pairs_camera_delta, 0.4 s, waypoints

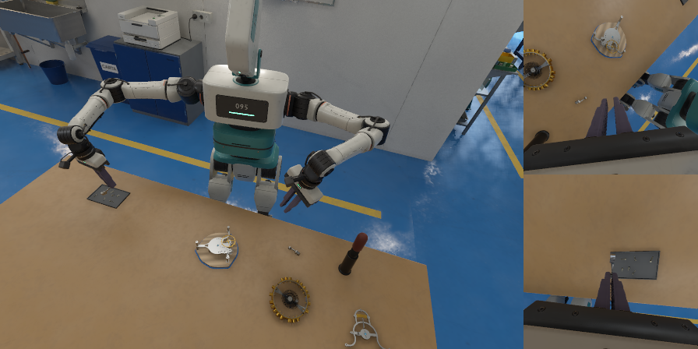R -616 39 1131, 14 67 72, -87 -27 41, 4. L 85 113 981, -33 56 76, -54 -77 33, 15. Base. Camera 954, 7 -73 -68

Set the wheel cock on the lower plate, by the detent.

R: position x=+78 y=+11 z=-16 rotation rx=-3.4 ry=-13.9 rz=-22.4 grip=+1 | L: position x=-6 y=-8 z=-5 rotation rx=-2.1 ry=+4.5 rz=+13.8 grip=+4 | base forward=+0 left=+0 turn_left=+0.0
